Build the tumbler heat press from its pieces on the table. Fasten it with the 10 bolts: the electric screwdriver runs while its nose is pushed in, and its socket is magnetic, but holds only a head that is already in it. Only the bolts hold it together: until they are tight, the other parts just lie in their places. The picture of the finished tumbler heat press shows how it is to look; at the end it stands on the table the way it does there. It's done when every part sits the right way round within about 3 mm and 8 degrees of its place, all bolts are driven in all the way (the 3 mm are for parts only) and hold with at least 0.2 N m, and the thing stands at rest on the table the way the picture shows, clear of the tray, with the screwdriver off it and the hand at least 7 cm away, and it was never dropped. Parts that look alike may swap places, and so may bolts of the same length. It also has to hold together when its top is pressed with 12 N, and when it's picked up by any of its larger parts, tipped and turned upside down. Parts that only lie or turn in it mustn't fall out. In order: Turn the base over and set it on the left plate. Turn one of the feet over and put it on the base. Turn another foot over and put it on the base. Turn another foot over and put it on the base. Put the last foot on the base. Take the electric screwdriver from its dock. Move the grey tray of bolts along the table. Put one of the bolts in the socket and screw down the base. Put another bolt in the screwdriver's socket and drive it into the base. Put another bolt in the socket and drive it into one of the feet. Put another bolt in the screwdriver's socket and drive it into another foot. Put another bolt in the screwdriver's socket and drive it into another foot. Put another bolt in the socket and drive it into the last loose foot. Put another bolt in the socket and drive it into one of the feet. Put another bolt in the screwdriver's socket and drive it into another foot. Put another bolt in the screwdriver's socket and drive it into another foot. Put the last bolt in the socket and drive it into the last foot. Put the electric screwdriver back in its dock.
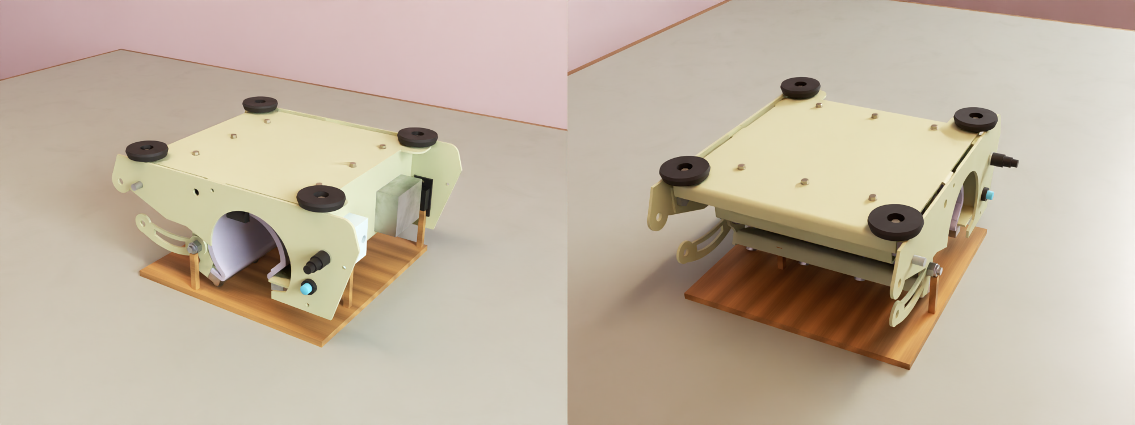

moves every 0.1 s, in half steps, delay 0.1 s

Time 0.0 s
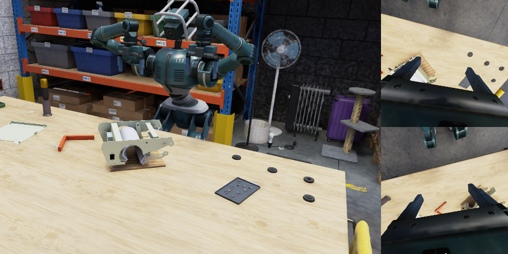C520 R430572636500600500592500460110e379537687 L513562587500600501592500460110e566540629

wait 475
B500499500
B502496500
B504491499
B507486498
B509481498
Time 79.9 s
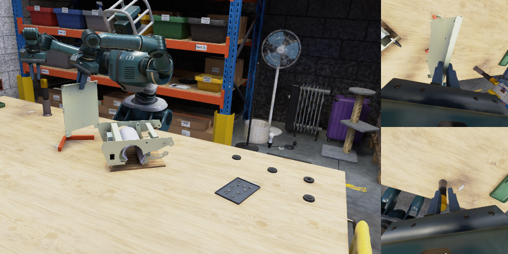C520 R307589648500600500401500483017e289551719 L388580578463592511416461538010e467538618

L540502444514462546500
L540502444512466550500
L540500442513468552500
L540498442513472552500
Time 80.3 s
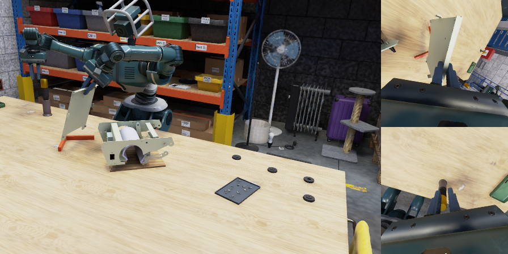C520 R308589648500600500401500483017e289552719 L395582567434575506427434515010e481545617

L538496443511476556500
L537494445505480557500
L539492446502482560500
L539490449497484560500
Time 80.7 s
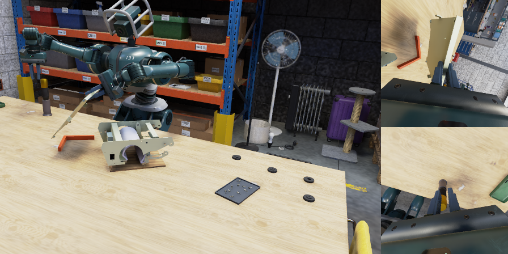C520 R308589648500600500401500483017e289552719 L403582555409542497458409499010e496560617

L536492454497486555500
L532492463498490546500
L521490475498494533500
L513490484497496521500
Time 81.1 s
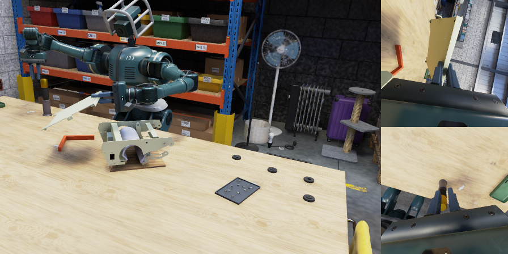C520 R308589648500600500401500483017e289551719 L410581545401505486495400499010e501576619

L506492494
L502494501501500507500
L499494502499500506500
hold
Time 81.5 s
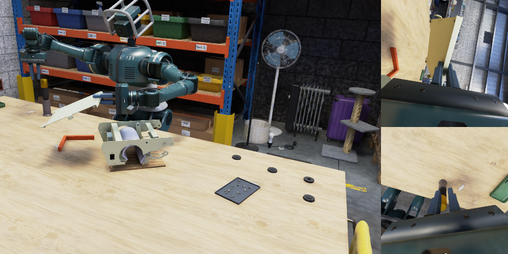C520 R308589648500600500401500483017e289551719 L411580544401502486498400499010e500577618

L499496502499500506500
hold
hold
L502492501499500506500
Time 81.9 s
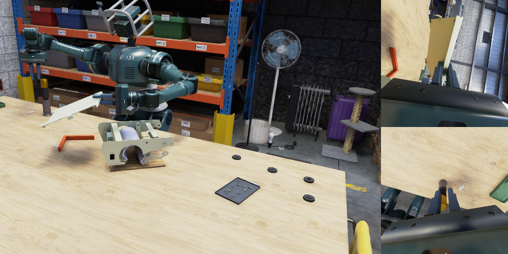C520 R308589648500600500401500483017e289551719 L411581544401501486499400500010e500578619

hold
hold
L499496502
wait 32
B498502503
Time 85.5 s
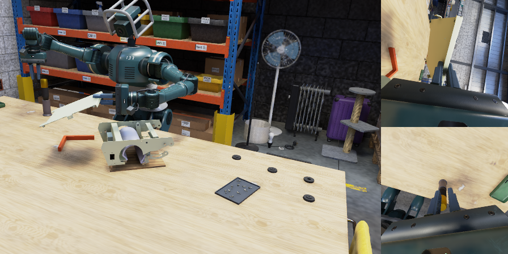C520 R308589648500600500401500483017e289551719 L411580544401500486500400500010e501578619

B494508512
B487516524
B481524535
B477528541
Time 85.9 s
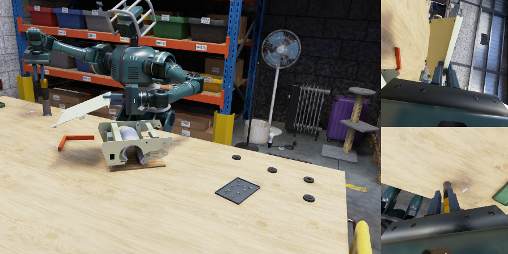C520 R316589644501600500402501479017e293552715 L424581545402500481500400500010e508578622

B477529542
B480525537
L497494501500500504500 B484519529
B491511517
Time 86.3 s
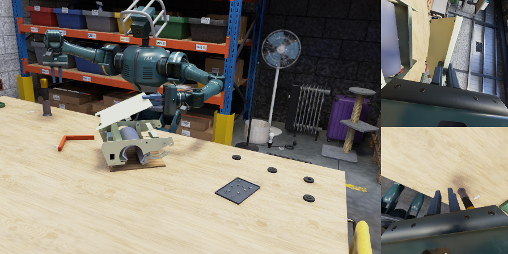C520 R343589636500600500406500467017e312551703 L463581552405500469500400499010e538578640

L495494502
hold
hold
hold
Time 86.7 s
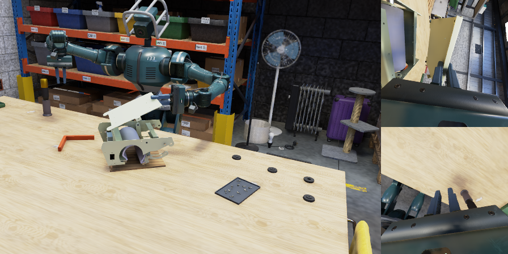C520 R344589635500600500406500466017e314551702 L465581552405500468500400499010e540578642

hold
hold
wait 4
L499496502
hold
